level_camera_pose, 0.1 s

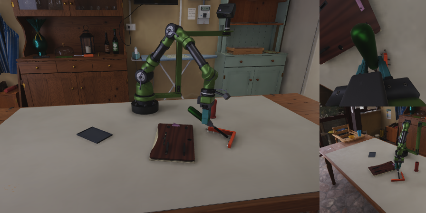R 222 437 942, -3 99 -11, 42 11 90, 32. Camera 507, 0 36 93, 100 0 0
R555609485497599489542511590032

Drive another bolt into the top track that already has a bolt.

R555609485500600495546504589022
